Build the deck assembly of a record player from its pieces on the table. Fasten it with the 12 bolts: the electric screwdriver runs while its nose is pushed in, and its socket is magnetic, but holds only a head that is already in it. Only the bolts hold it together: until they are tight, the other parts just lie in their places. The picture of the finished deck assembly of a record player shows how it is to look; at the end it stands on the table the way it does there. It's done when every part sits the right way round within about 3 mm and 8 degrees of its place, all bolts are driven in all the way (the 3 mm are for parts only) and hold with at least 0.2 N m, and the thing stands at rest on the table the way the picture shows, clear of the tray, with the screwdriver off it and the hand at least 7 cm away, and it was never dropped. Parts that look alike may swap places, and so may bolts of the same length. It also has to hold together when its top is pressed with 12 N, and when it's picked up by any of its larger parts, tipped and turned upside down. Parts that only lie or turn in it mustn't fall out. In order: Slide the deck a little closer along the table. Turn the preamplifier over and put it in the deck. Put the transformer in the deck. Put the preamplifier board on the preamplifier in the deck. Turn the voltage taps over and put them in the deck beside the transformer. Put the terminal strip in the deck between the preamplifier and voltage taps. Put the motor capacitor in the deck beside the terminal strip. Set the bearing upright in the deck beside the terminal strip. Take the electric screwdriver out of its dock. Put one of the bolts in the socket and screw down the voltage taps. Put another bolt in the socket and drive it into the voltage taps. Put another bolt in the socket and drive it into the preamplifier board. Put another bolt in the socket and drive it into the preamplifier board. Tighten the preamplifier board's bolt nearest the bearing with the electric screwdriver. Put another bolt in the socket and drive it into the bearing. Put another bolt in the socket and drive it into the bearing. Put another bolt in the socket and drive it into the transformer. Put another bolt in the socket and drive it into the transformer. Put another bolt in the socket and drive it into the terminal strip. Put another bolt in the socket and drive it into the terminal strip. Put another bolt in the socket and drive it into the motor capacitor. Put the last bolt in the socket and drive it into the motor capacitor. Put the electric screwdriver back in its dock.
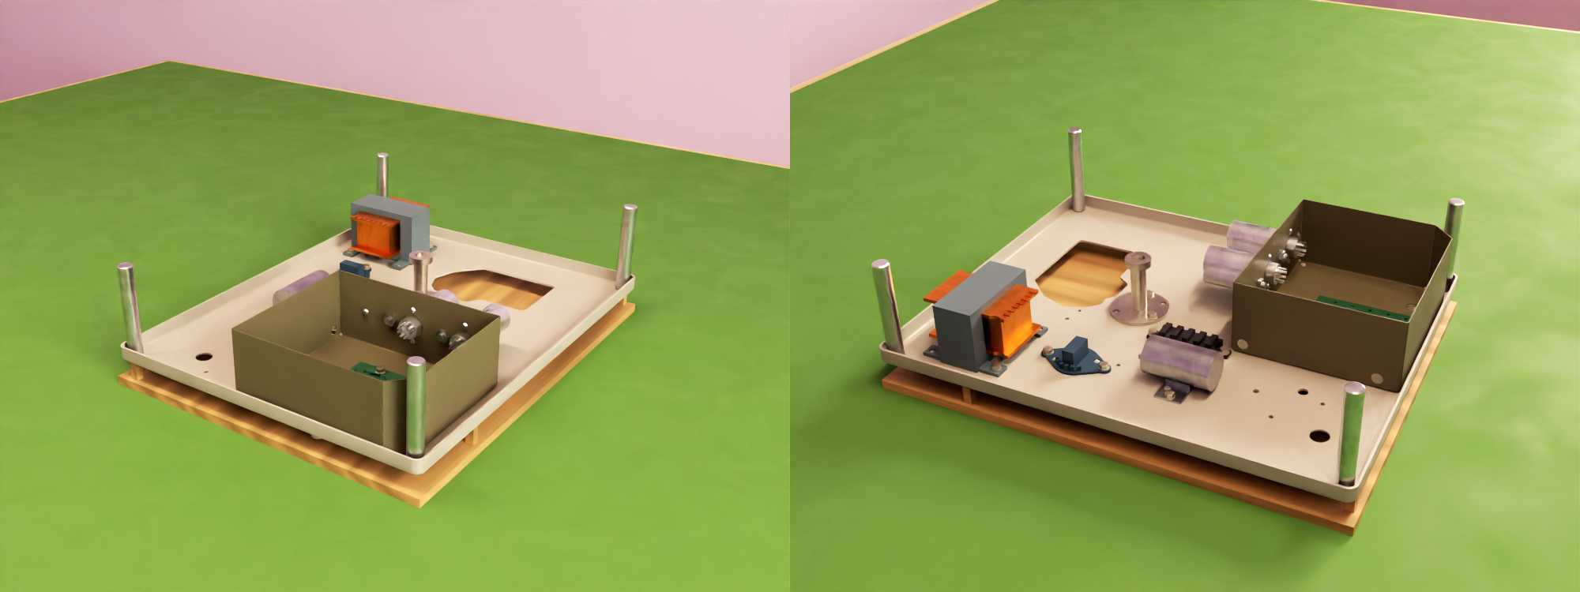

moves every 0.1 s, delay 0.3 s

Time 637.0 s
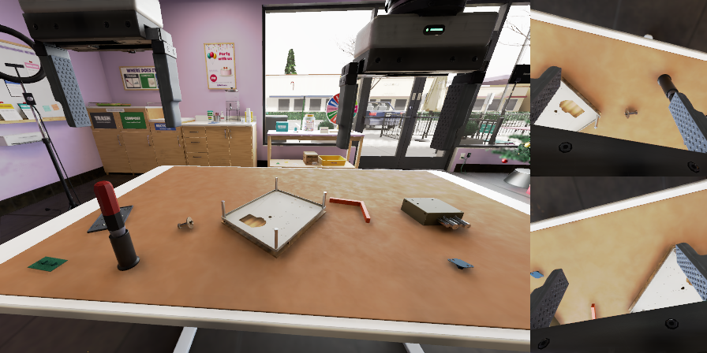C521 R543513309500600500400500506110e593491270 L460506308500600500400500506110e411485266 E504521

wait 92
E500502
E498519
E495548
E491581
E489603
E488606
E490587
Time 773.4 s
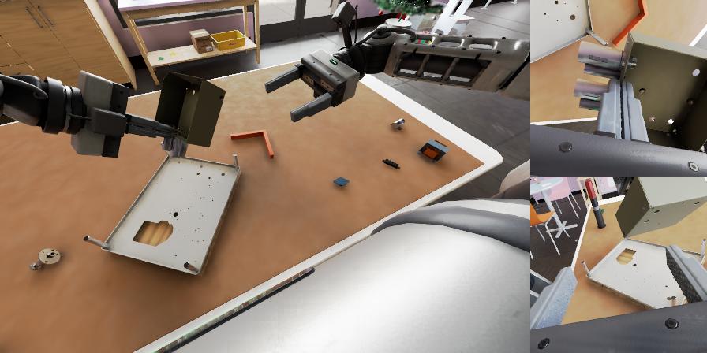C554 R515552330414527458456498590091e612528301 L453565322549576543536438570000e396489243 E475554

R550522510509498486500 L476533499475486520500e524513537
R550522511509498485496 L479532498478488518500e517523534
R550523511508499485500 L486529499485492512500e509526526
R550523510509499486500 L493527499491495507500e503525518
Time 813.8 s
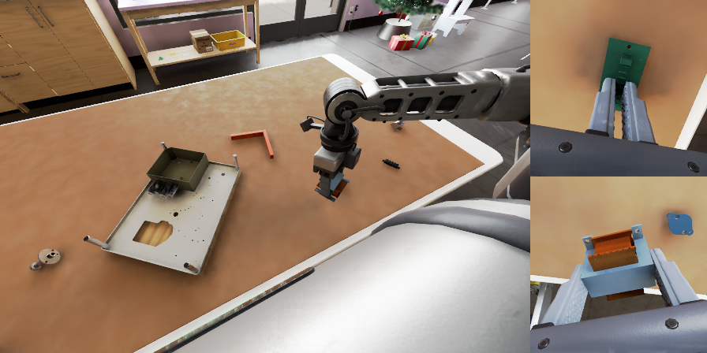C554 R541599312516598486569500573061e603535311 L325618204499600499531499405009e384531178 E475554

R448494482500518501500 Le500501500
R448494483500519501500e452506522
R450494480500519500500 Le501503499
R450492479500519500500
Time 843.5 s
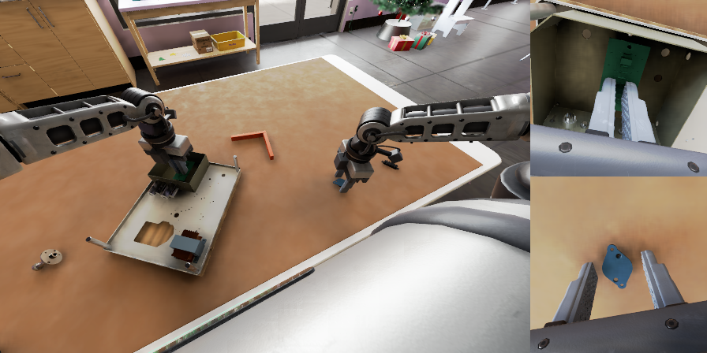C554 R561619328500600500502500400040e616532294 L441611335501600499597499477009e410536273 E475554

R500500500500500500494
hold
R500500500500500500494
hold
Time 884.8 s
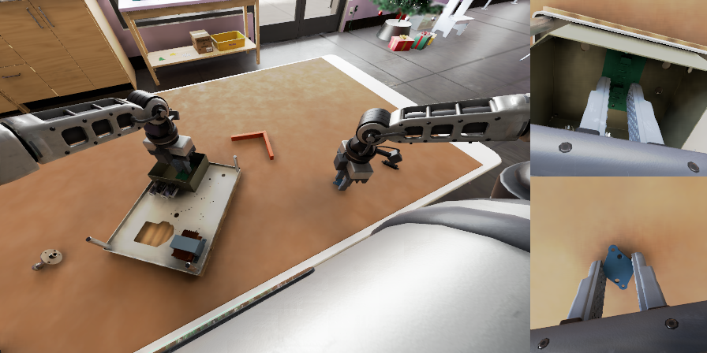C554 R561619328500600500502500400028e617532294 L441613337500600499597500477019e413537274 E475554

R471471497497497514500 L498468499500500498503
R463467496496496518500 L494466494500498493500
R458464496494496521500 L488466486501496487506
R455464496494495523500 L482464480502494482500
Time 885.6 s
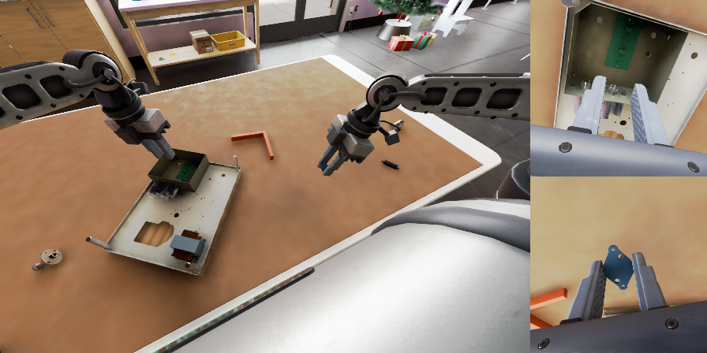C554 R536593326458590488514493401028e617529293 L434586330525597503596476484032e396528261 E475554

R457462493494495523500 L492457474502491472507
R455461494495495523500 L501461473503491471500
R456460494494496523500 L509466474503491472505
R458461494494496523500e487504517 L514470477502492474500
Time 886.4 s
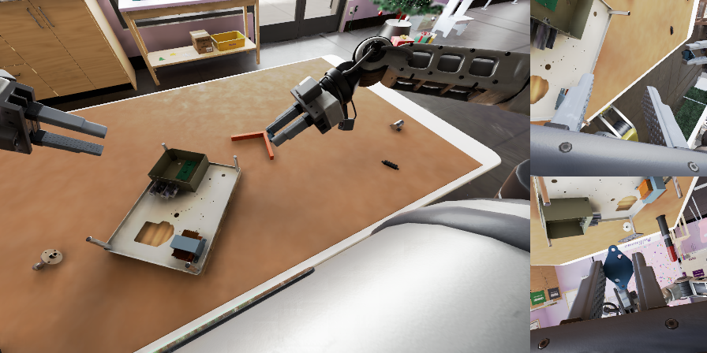C554 R502563322417546469531493405028e609534304 L432556310580557522558419499055e378534225 E475554

R466466496495496521500 L550478510503492476500e502516507
R473472498495497517500e479514516 L547482514502494480500
R481480499496498512500 L541486515502495485504
R491490499 L534491514501497490500
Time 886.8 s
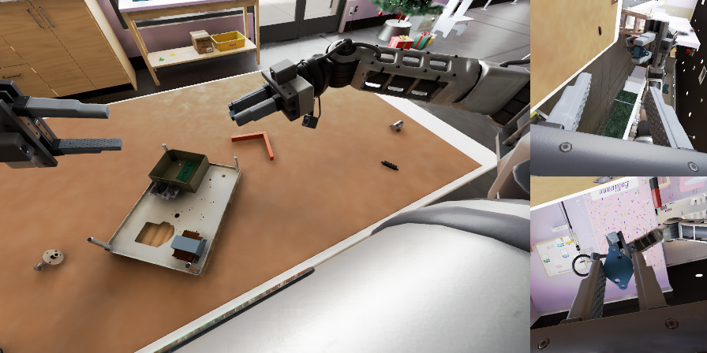C554 R485546320409515461540498408028e600539314 L450544308592519535520402501055e378540221 E475554

R498498500 L528496513501498495497
L525498511
L520499508500500499500
L510500504
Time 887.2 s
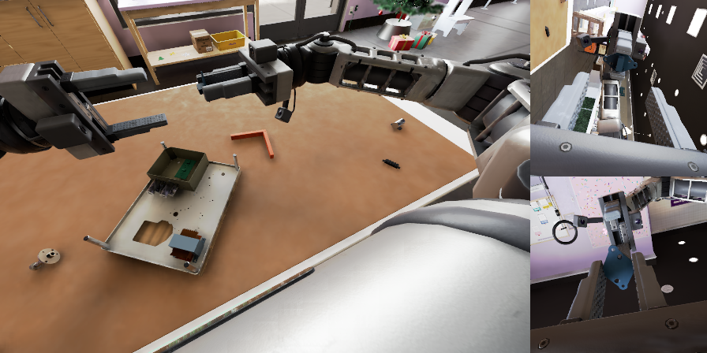C554 R478538320409500458542500409028e595540316 L466537314591501541501400500058e381544230 E475554

hold
L500500500
hold
hold
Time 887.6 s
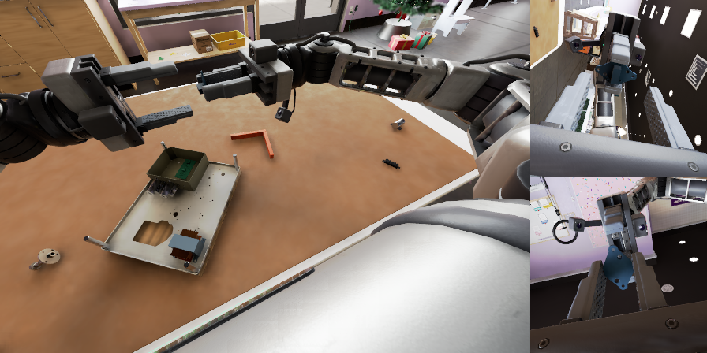C554 R478538320409500458542500409028e595540316 L473537317591499541500400499055e383544235 E475554

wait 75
L501500501500500500494
L504501503500501498500
L508502506500501497494
L511502507500501497500
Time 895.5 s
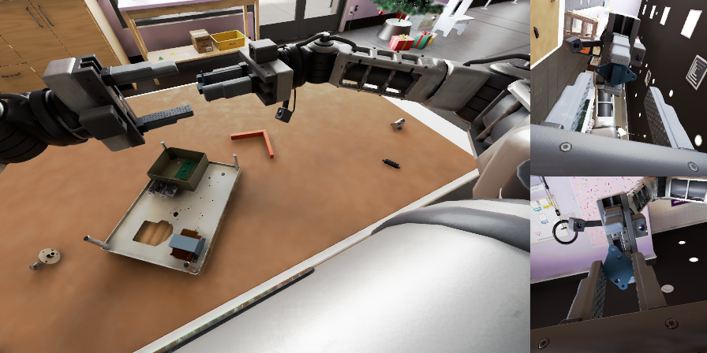C554 R478538320409500458542500409028e595540316 L473537317591499541499400499049e383544235 E475554

L511502507500501498494
L509501505
L505500503500500500494
L503499501
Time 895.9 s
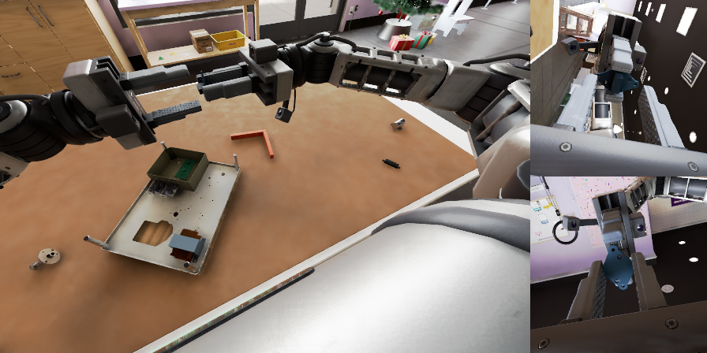C554 R478538320409500458542500409028e595540316 L477538319592496540496400500037e385548239 E475554

L501500500499500500494
hold
L500500500500500500494
hold
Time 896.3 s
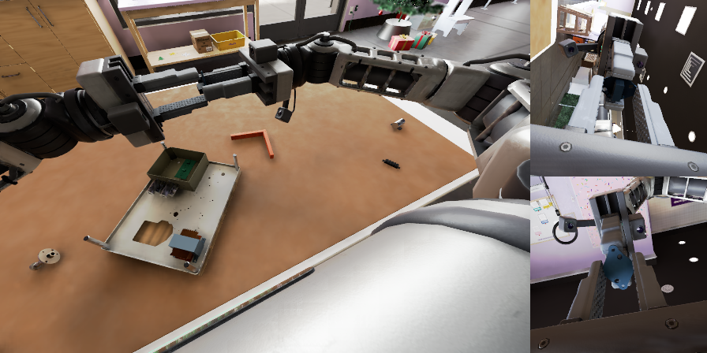C554 R478538320409500458542500409028e595540316 L479538320592496539496400500025e386548241 E475554

L500500500500500500494
hold
L500500500500500500495
hold
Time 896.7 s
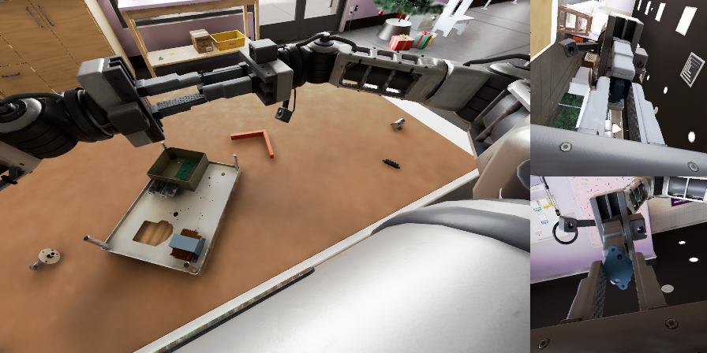C554 R478538320409500458542500409028e595540316 L479538320592496540496400500013e386547241 E475554

L500500500500500500497
hold
hold
hold
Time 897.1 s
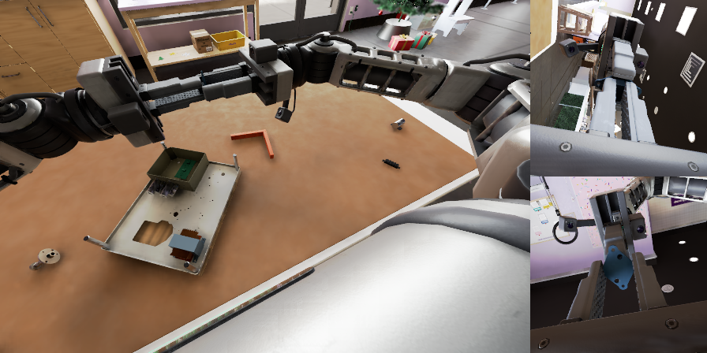C554 R478538320409500458542499409028e595540316 L479538320592496540496400500007e386547241 E475554

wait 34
R500500500501500501500
hold
hold
hold
hold
hold
hold
hold
hold
hold
hold
hold
hold
hold
hold
hold
hold
hold
hold
hold
hold
hold
hold
hold
hold
hold
hold
hold
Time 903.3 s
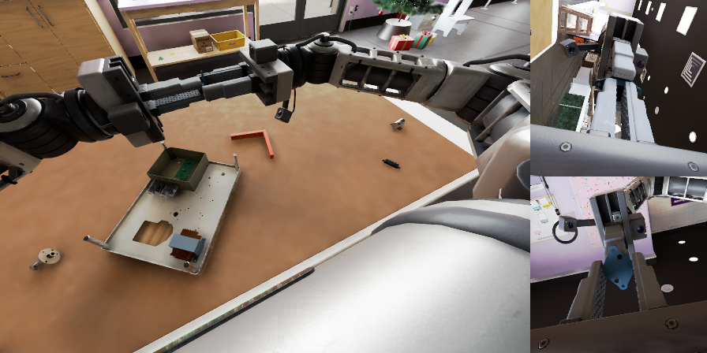C554 R478538320409500458542500409028e595540316 L479538320592496540496400500007e386547241 E475554

R500500500500500500514
R500500500500500500513
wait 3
R507500503 L493504496498499502500
R518499508 L484511490494497505500
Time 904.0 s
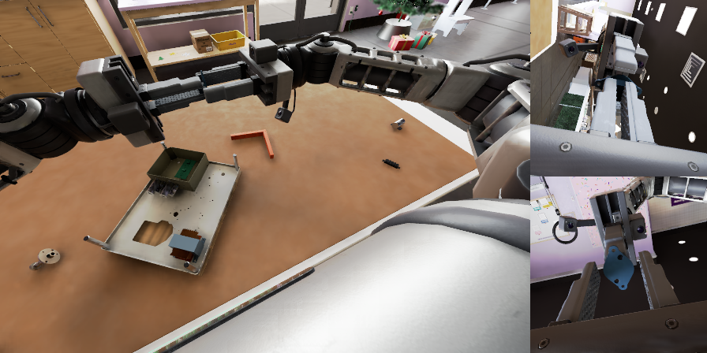C554 R478538320409500458542500409041e595540316 L479538320592496540496400500007e386547241 E475554

R526499511501500500500 L484522487487493511500
R529501511501499500500 L490534488481490516500e487451485
R531505510503497499504 L492540489478488519500e493443494
R533509508506494499500e511497490 L492540489479488518500
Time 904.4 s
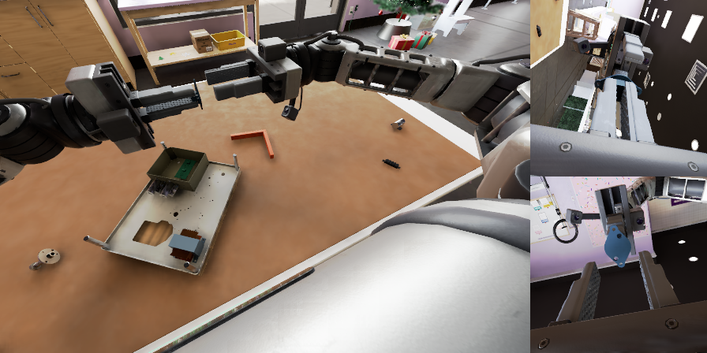C554 R485537323409500458542500409041e600539313 L474543317590508544504401510007e382541235 E475554

R535513507508493499500 L491538490479488517500e510432510
R537516506510491499500 L492537490479489518500e523424519
R539518505512490498500 L492536489478488518500e539418526
R541520504514488498500 L490537488477487519500
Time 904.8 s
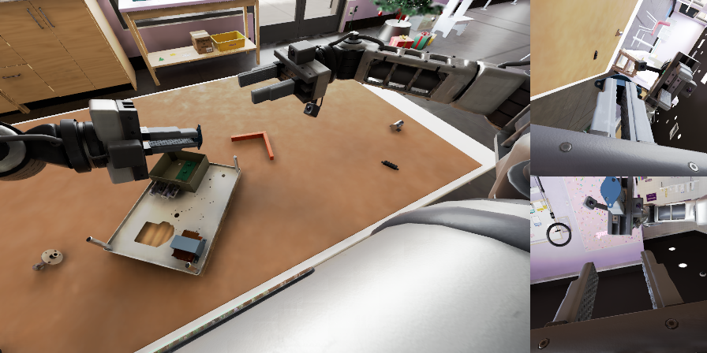C554 R499542326412505452548507413045e605538309 L471560312575544550524412541007e382516236 E475554

R544523504516486498500 L486542486475486521500e568434535
R546524505519484498505 L484544484474485523500
R546524506521482497500 L485543482474485523500e558480535
R547523507523480497500 L488541481474485523500
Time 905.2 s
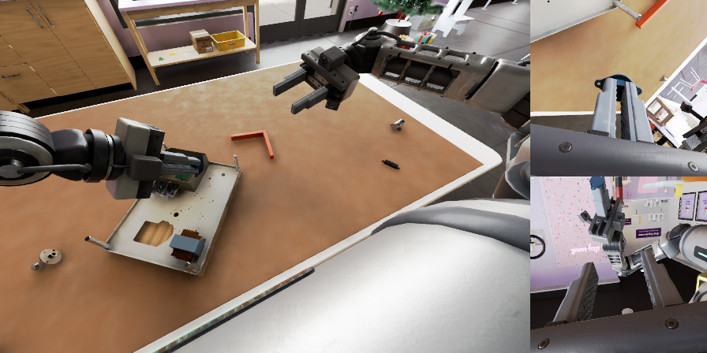C554 R516550328422518440562522425045e607537307 L467576307549577541535439571007e403484248 E475554

R549523507524479497500 L490541481475486521500
R551524507524479497500 L492539484479489518500e523525533
R551524508525479496500 L494533488486492512500e509528526
R550523510525479496500 L496528493492495507500e502526519
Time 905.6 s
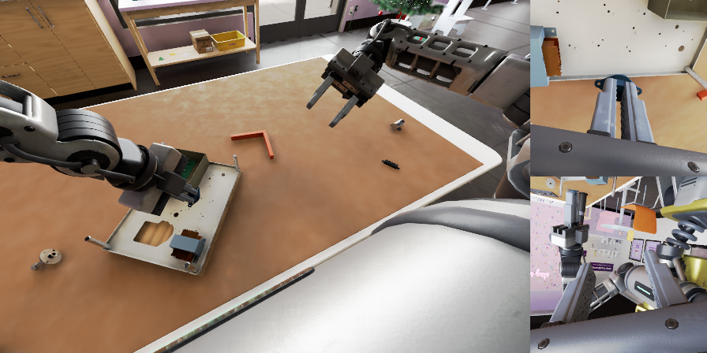C554 R537560330441542431580539455050e607536307 L462594300513598515530482594007e425481263 E475554

R550524511525478497505 L498525496496498503500e499523514
R549526512524479497504 L500520498e497519509
R548525512524479497500
R548525512524480497500 L500502500
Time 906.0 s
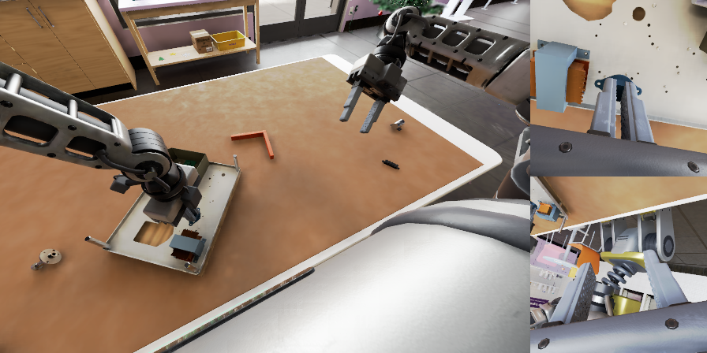C554 R561572335467571438590543502055e609534304 L460608296500600500524500597007e427493272 E475554

R546526512523481497500
R544529513521482497500
R543531514520483497505
R541533514519484497500
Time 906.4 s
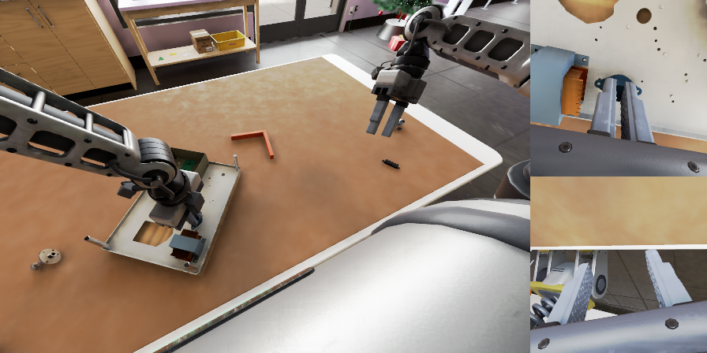C554 R579581339484588456587534536054e615530297 L460610296500600500524500597007e427495273 E475554

R538536513517485498500
R536538512516486498497
R536538510516488498500
R533534508514489499500
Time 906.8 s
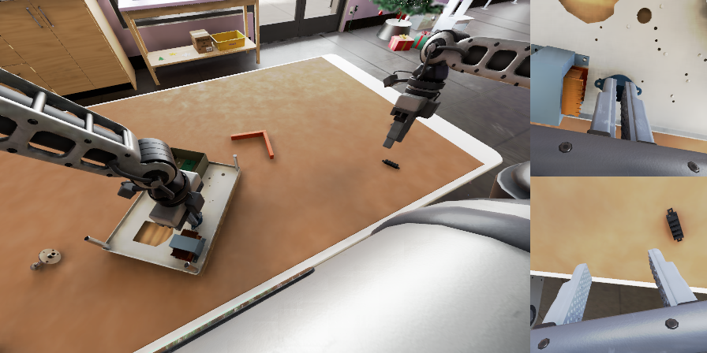C554 R599597345496598481574516565059e619526289 L460610296500600500524500597007e427495273 E475554

R525527508510491499500
R515518506507495499500
R506509503
hold
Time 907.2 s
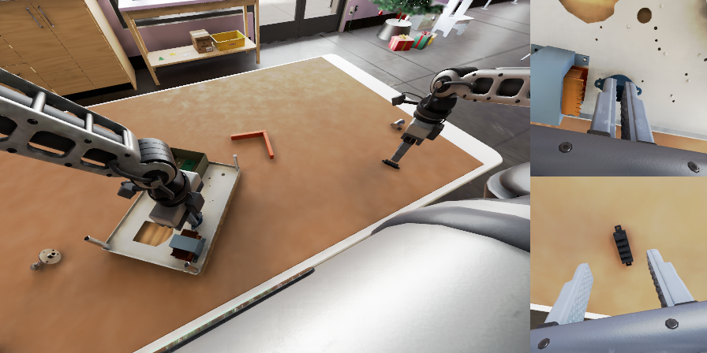C554 R610610348500600497565503576056e621524286 L460609296500600500524500597007e427495273 E475554

R500500500500500500500
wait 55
R498501499500500500491 L500501500
R493505497 L501505500e498505502
R491508496501499500485 L502507500
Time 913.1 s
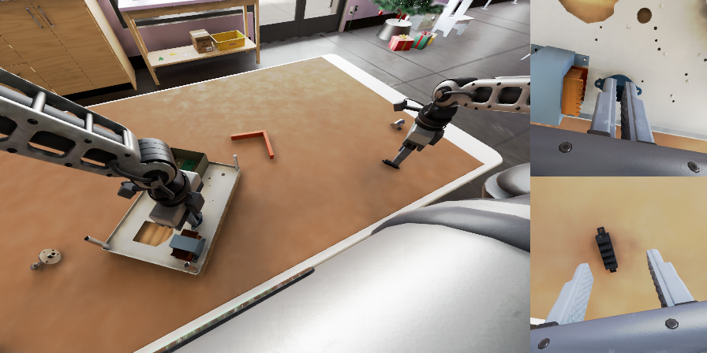C554 R612612349500600500564500577056e621524286 L460609296500600500524500597007e427495273 E475554

R494510497 L501506500e495508502
R499511498500500500496 L501505500
R499512500 L501505500e493508501
R500510500
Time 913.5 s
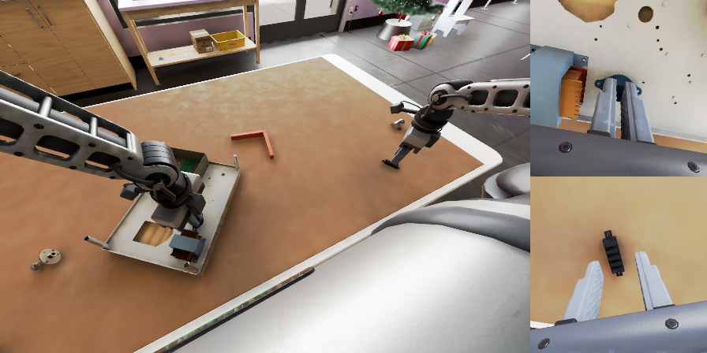C554 R609615348500600501563499578032e621524286 L460612296500600500524500597007e426497274 E475554

R501506500 L500502500
hold
hold
R499500500500500500472
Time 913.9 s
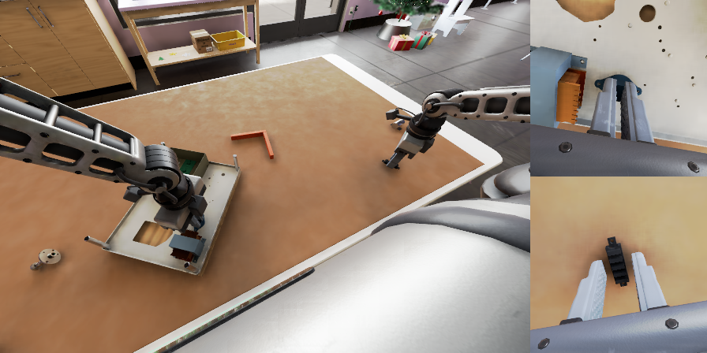C554 R609619348500600501563500578028e620526287 L460613296500600500524500597007e424499274 E475554

hold
hold
hold
hold
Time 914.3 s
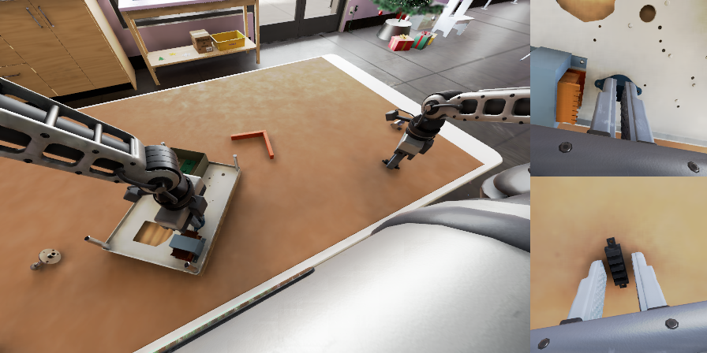C554 R609619348500600501563500578014e620526287 L460613296500600500524500597007e424499274 E475554

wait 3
R500499500
R500494500
R500488500
R500485500
R499486501
R498491501
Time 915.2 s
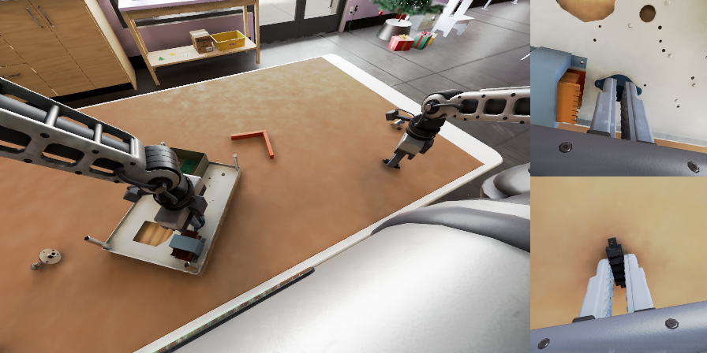C554 R609617348500600501563500578014e621525286 L460613296500600500524500597007e424499274 E475554

hold
hold
hold
hold
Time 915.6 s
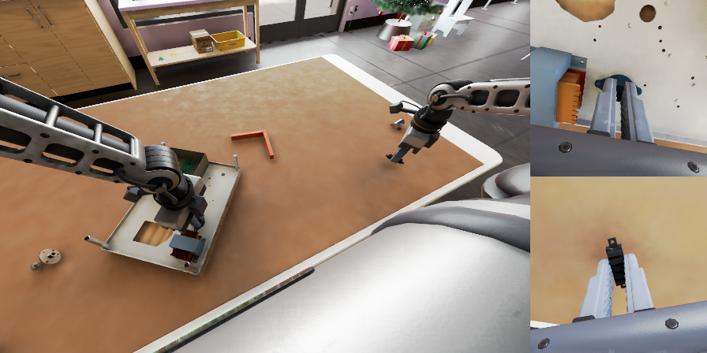C554 R609613348500600501563500578014e621524285 L460613296500600500524500597007e424499274 E475554

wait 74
L500501501500500500510
hold
L500500500
hold
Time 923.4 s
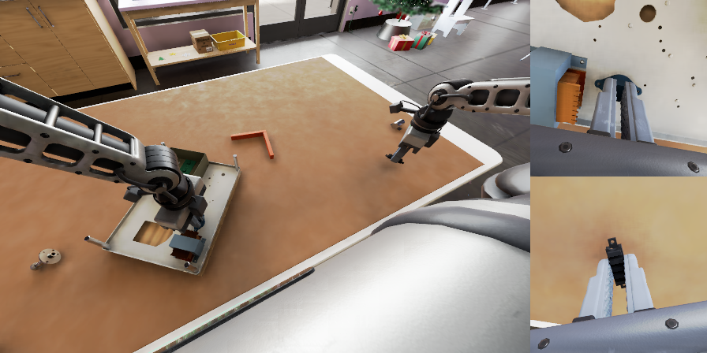C554 R609613348500600501563500578014e621524285 L460613296500600500524500597017e424500274 E475554

R496496499500498500500 L500495500e494499497
R487489496500495500500 L499486500e485497492
R475480493500492500500e503498492 L498477500e478495487
R466474490500489500500 L498472499e476495485
R460471490500487500500 L493473496e474495482
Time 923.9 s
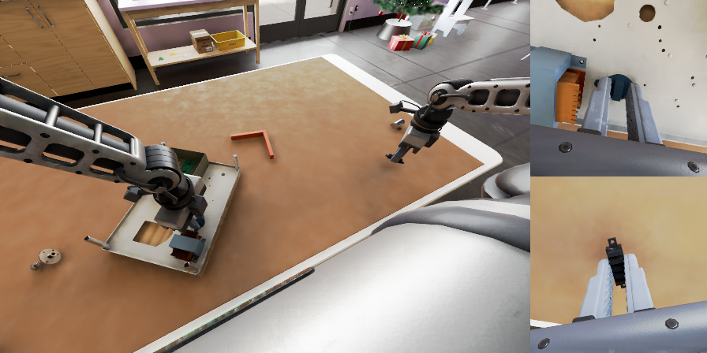C554 R607611347500600501562500579014e621523284 L460612296500600500524500597017e421499273 E475554

R458469490499487500500 L480477492e466498475
R457469490499486500500 L468482488e456506467
R455473490499484500500 L461485486e451514460
R453478489499483500500 L458486484e452518455
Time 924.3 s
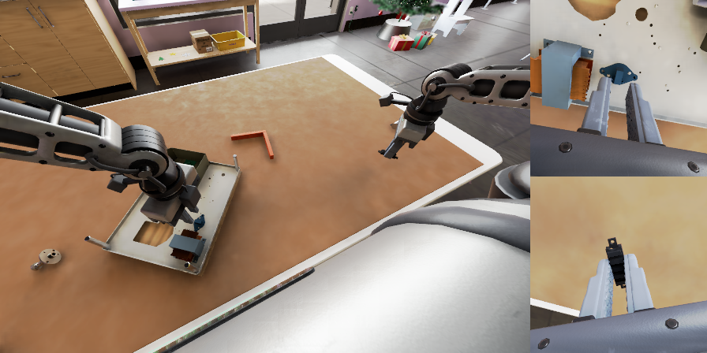C554 R590599343500600501546499589014e622522282 L456599294500600500524500597017e410498265 E475554

R450482488499482500500 L457485482500500500500e458517450
R448485487500481500500 L457485481e466514449
R447491486500479501500 L458485482
R448495486499479501500 L458485483e479513450
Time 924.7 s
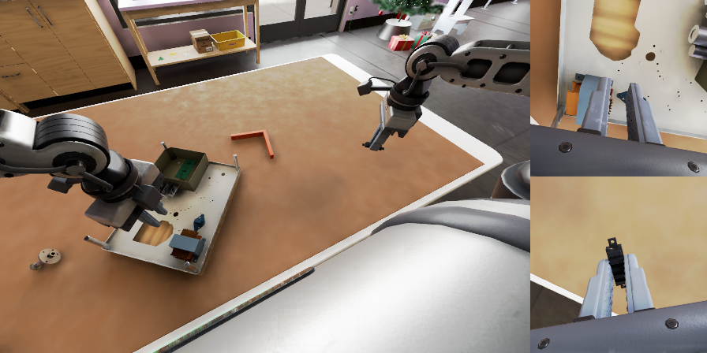C554 R573589339500600500526500597014e620525287 L441593289501600501524499597017e390504246 E475554

R449498486499478500500 L457485481
R449500487500478500500 L455484481
R450501487500478500500 L455484483
R451501487499478500500 L459486486e496517462
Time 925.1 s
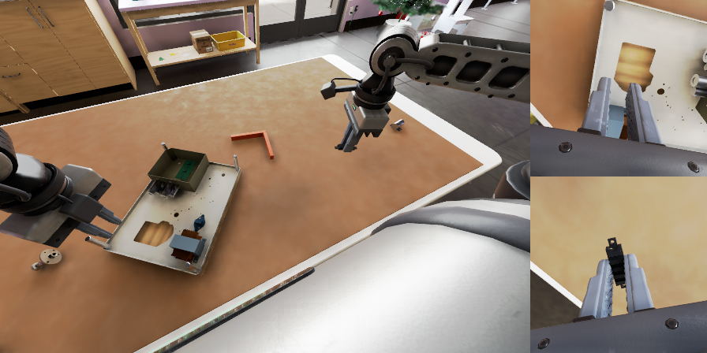C554 R548586333500600500491500600014e612533301 L420586280501600501524499597017e380510224 E475554

R450502486499478500500e459515532 L468490489499500501500
R449502486500478500500 L479493493
R449500488500478501500
R450500488499478501500
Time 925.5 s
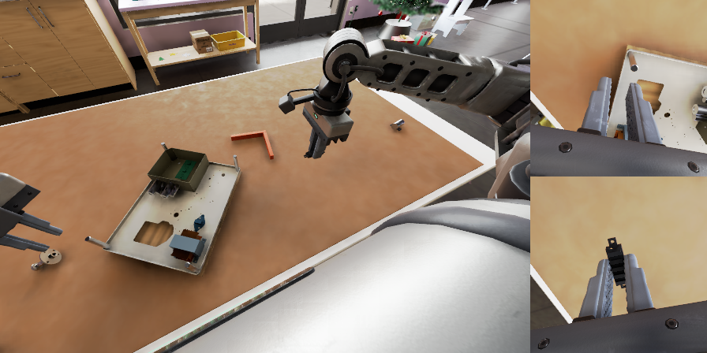C554 R530586328501600499463501593014e597540315 L405581274501600501524499597017e378515207 E475554

R449501487500478500500
R448503486500479500500
R447504487500480500500e447494514
R449506489500481501500
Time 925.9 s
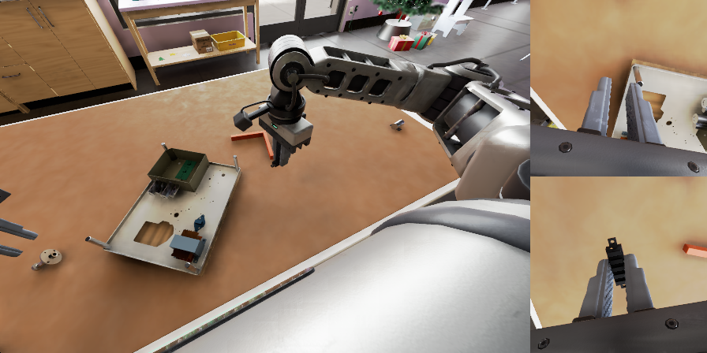C554 R508587323501600499435502576014e575545326 L401580273500600500524500597017e378516205 E475554

R450509489500482501500
R451512488499483501500
R452513489500485500500
R452514489500486500500
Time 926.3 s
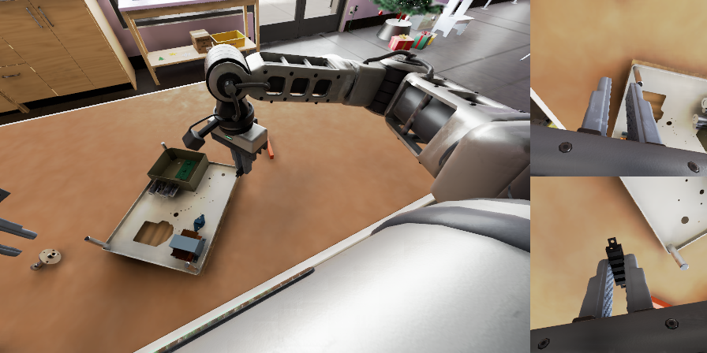C554 R486588318501600499416502554014e552544330 L401579273500600500524500597017e378516206 E475554

R451515488500487501500
R457517489500489501500
R469520493500492501500
R482523498500495501500
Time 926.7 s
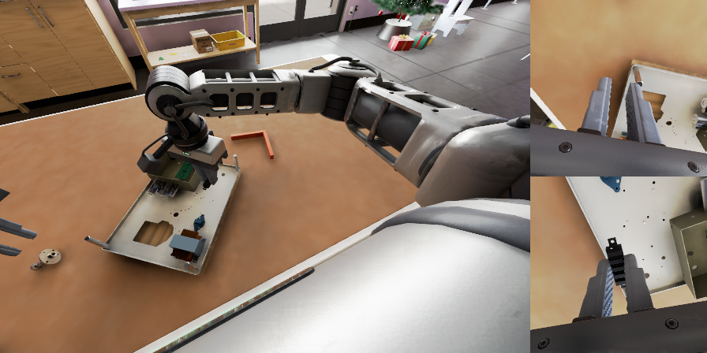C554 R465594313502600499406503533014e531546326 L401579273500600500524500597017e378516206 E475554

R491525499 L500500500
R496526499
R499524500
R501519501
